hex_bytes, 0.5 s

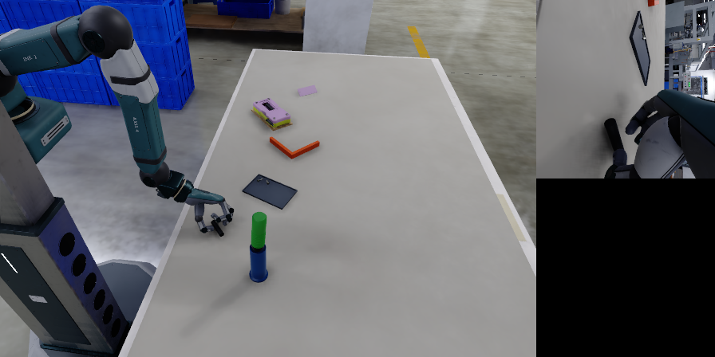R -137 779 669, 32 78 -54, 86 0 50, 14, tips 17 26 107, 17 68 108, 6 43 74. Base. Camera 1551, 0 66 75, 100 0 0

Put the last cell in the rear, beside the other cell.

83E805849800800800E9580783C7FF8087CA803800800800800800800
